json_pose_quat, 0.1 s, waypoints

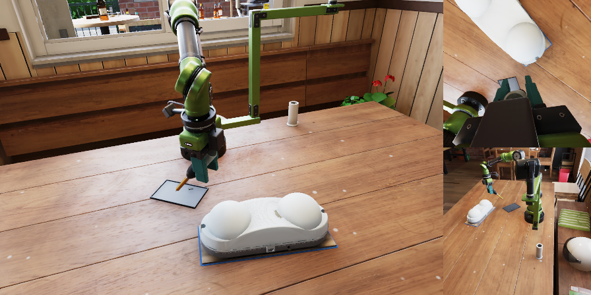R 402 -81 178, -12 8 -99, 69 -71 -14, 35. Camera 967 -203 556, -84 24 -49, 30 95 -5
{"arm": {"position": [0.402, -0.081, 0.178], "rotation": [0.059, -0.924, -0.377, 0.039], "gripper": 0.035}}

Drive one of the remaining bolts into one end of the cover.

{"arm": {"position": [0.432, -0.094, 0.216], "rotation": [0.114, -0.918, -0.368, -0.090], "gripper": 0.000}}
